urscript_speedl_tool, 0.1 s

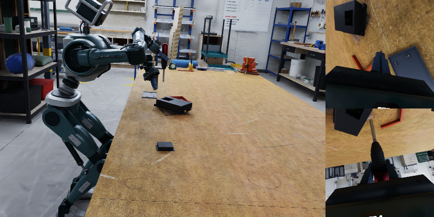R 33 226 1691, 77 62 14, -18 0 98, 33. L -21 436 1833, 32 80 -50, -59 59 55, 2. Base. Camera 511, 2 30 95, 100 -6 0

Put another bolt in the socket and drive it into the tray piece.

speedl(in_tool([0.007, 0.039, -0.003, 0.00, 0.00, 0.00]), a=5) # right
rq_move(255) # right
speedl(in_tool([0.024, -0.065, 0.010, 0.12, 0.46, -1.54]), a=5) # left
rq_move(255) # left
set_base([0.000, 0.000, 0.00])
